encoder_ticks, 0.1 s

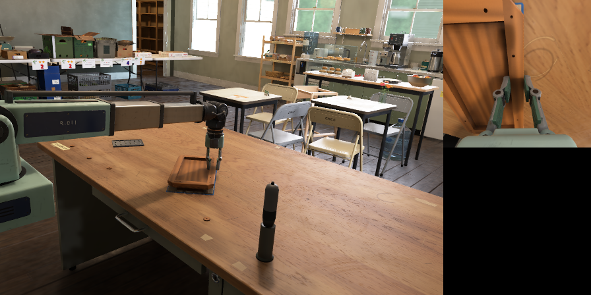R joints -3 85 166 170 0 -85 140, 842 44 44, 0 0 -100, 69 -73 0, 24. Torso joints 610. Base. Camera -144 -962 578, 68 67 -31, 71 -70 6
2012,3016,166,170,2047,1081,3637,24,610,0,0,2048

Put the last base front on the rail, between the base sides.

2012,3015,166,170,2047,1082,3637,40,610,0,0,2048
